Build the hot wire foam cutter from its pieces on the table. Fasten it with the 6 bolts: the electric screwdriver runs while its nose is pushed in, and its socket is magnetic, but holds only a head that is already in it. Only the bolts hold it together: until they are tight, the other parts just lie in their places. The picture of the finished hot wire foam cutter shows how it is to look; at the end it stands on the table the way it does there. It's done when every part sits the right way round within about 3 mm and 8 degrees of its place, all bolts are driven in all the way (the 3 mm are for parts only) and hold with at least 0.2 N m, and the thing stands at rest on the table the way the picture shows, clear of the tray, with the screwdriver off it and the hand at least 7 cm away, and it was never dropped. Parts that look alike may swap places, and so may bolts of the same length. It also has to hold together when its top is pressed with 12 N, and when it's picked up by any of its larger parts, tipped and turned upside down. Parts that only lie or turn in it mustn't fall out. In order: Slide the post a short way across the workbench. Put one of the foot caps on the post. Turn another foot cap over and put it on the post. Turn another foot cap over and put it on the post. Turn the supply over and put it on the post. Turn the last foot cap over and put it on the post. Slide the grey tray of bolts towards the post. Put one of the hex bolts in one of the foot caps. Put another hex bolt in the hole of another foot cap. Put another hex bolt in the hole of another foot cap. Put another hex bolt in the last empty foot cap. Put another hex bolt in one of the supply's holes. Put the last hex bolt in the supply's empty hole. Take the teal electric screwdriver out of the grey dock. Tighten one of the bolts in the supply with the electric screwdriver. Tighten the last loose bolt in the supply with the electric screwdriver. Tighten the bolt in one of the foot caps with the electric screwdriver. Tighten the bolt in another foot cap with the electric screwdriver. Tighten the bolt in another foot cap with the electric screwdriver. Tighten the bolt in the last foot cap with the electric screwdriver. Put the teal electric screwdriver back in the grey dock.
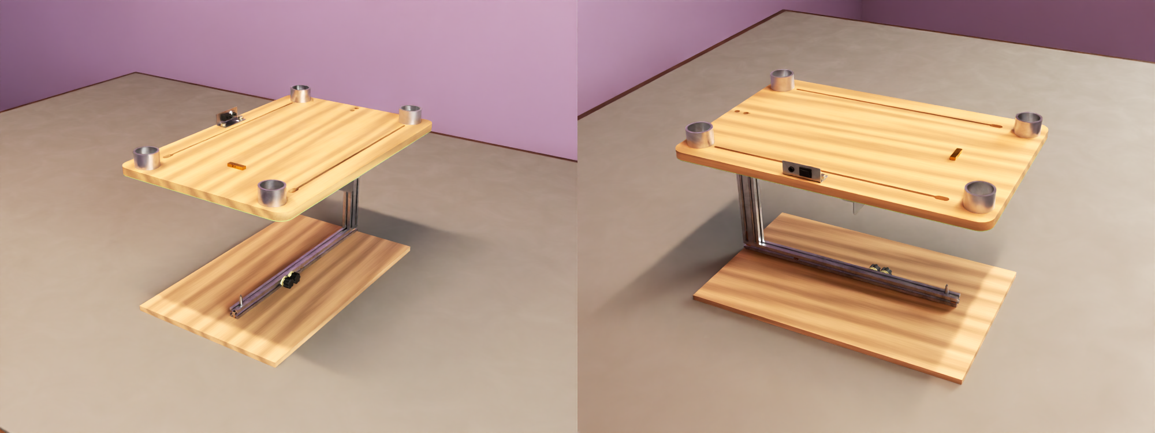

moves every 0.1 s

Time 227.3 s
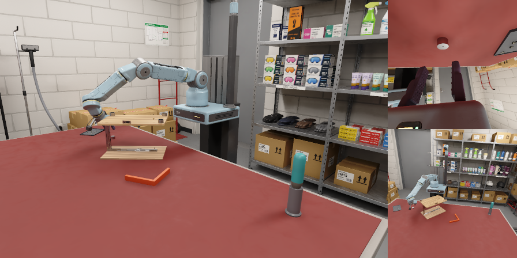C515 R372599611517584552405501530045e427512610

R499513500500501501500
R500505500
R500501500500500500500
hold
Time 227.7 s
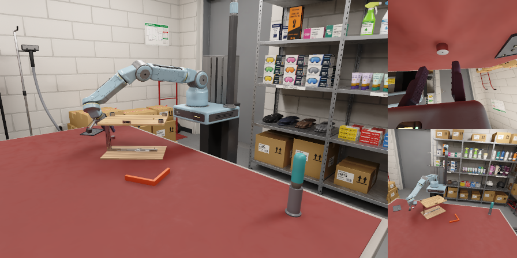C515 R372601611517584552405500531045e427515610

hold
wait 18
R501501500500500500497
R502503503
R504507507500500500493
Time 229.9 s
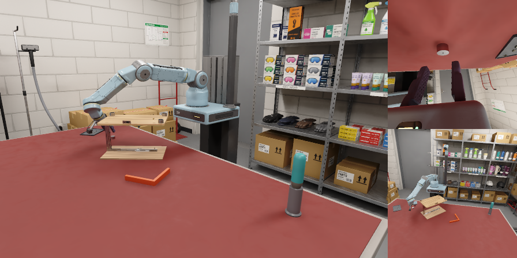C515 R372602612517584552405500531037e427514610

R505512511
R507516514e497498505
R506517511
R504515505
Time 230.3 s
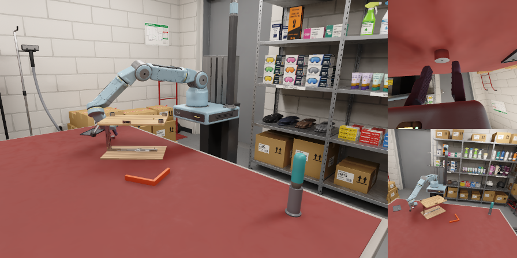C515 R375608616517584552405500531037e426514611

R503513501
R502511500500500500503
R501506500500500500503
R500502499500500500496
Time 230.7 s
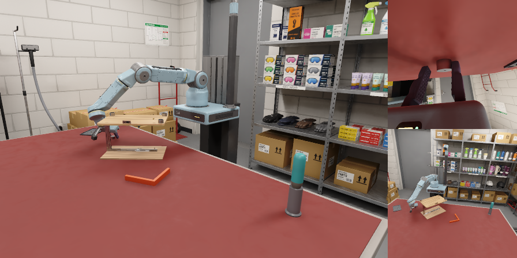C515 R376613616517584552405500531040e426517610

hold
R500500500500500500485
hold
hold
hold
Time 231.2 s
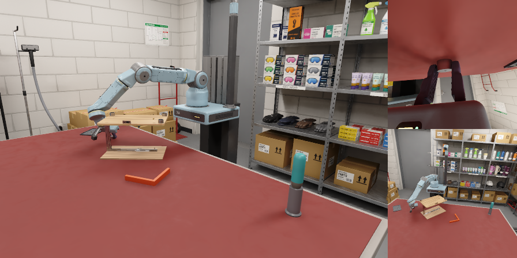C515 R376613616517584552405500531025e426518610

R500500500500500500496
hold
hold
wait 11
R500498500499500501500
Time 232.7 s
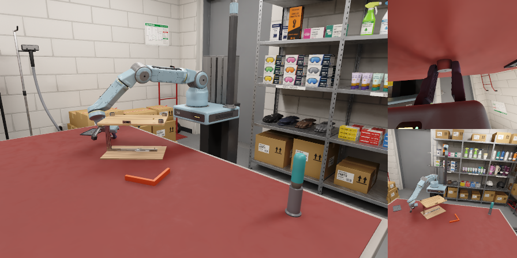C515 R376613616517584552405500531025e426518610

R499494501498500501500
R499493502496499501500
R498495502492497502500
R496497503488496503500
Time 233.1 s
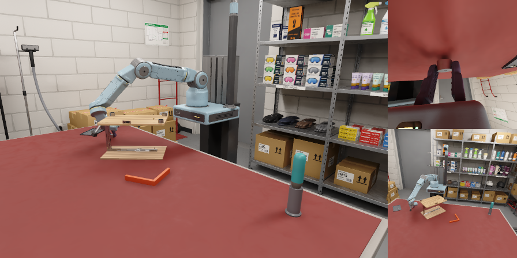C515 R375611617513588545404500528025e426511612

R494497505485495504500
R493498506483494504500
R493499506482494503500
R493500507480493503500
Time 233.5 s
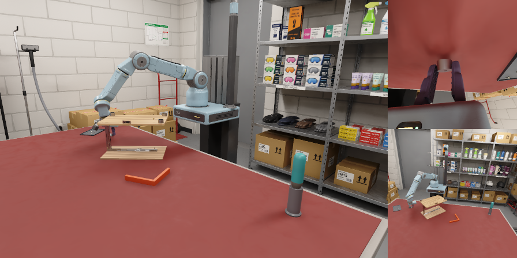C515 R372610620505598522402500520025e422500622

R492501508476492503500
R492500508474492503500
R490499509473492502500e478493572
R490499508473491502500e480503573
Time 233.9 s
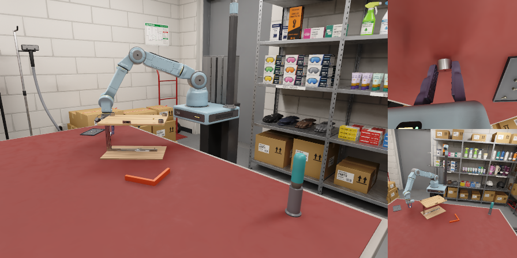C515 R368610623500599484400501507025e414494648

R491501508473491501500e482514573
R492502508474491499500
R491501508473491498500
R491500508473492498500
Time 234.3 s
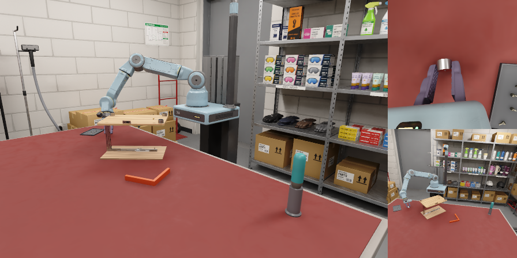C515 R365611627504585448400501494025e408504680

R493500507476493498500
R495500504479493498500
R496500502482494497500
R497501502484495497500
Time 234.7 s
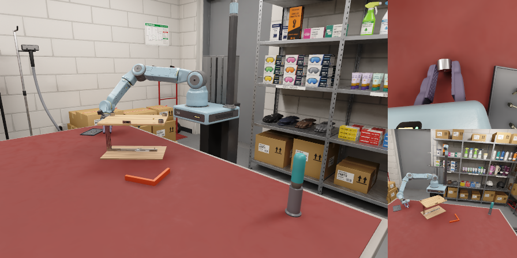C515 R362610629513566426401501484025e408521698

R498501502487496498500
R499502502491497498500
R500503500494498498500
R500505500496499499500
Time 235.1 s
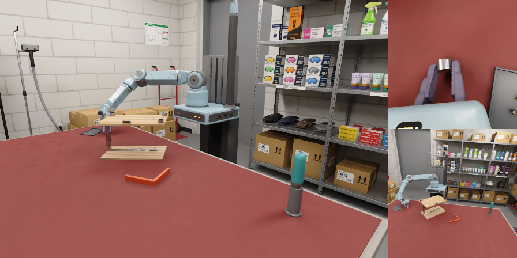C515 R362611629517555419402501480025e408530701

R500506501498499500500
R500504500499499500514
R500502499500500500500
R500502499500500500511
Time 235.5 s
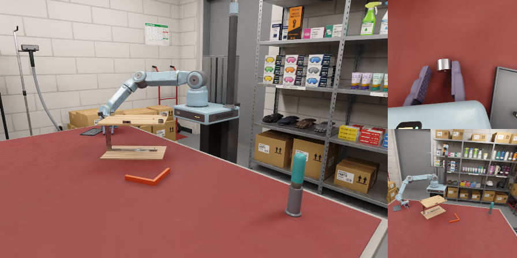C515 R362613629518554418402500479039e408533701

R500500500
R499500500501500500500
R497499500502500500500
R496499499503500501500
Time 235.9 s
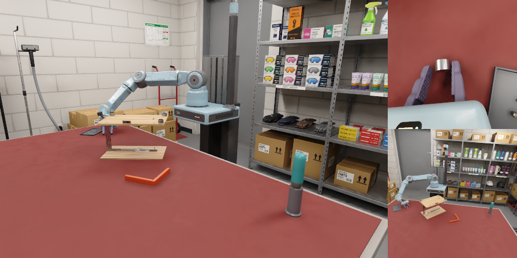C515 R361613629518556419402501479036e408533700

R498499499504500501500
R500500500507500502500
R500500500509500502500
R499499500512500503500
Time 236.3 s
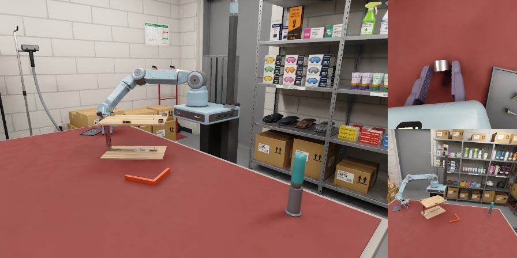C515 R361613629516565426402501479036e407528697

R500500499514500503500
R500500499516500503500
R500501499516500504500
R500500499516500504500
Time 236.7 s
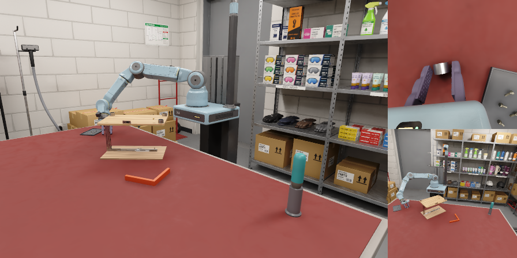C515 R361613629512581443402500479036e406516688

R501500500516500504500
R501500500516500504500
R500500500516500503500
R499501499516500503500
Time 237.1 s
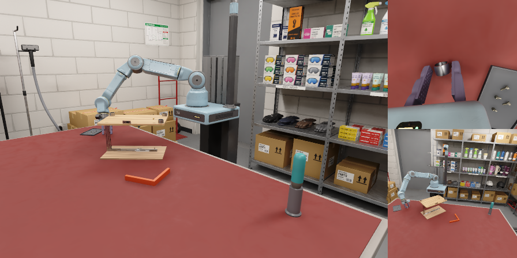C515 R361613629508593464402501479036e407507673

R499501499516500504500
R500500499516500504500
R500500500516500504500
R501501500515500503500
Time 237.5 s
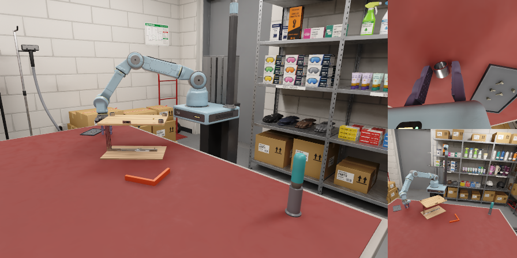C515 R361613628503599487402500479036e409501656

R501501500515500503500e509497464
R500501500516500504500
R500501500516500504500
R500501500516500504500
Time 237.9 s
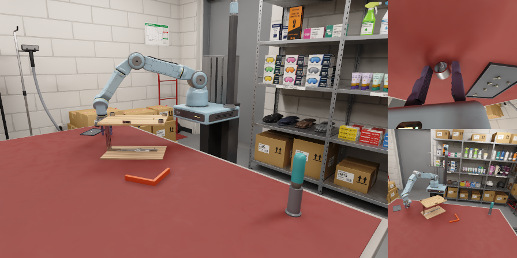C515 R361613629498600510402500479036e414501640

R500501500515501504500
R500501500515501503500
R501501501516500503500
R500501500515500503500
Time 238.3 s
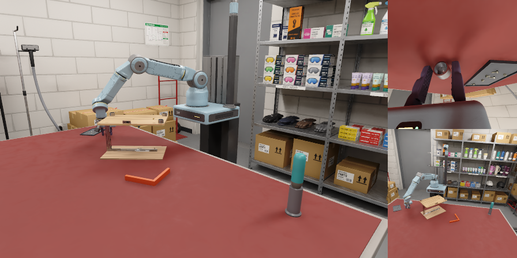C515 R361613629493595532402500480036e419506625

R500500500512500503500
R500500501508500502500
R500500500504500501500
hold
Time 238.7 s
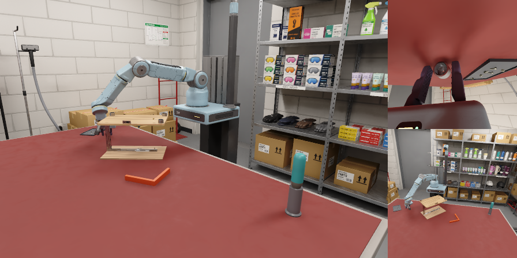C515 R361613629491591541402500480036e422510618

hold
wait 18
R501500500500500500496
R503500501
R504500501500500500497
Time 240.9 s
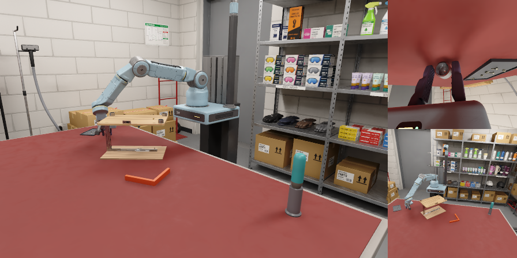C515 R361613629492591541402500480032e422509617

hold
hold
R500500500500500500493
hold
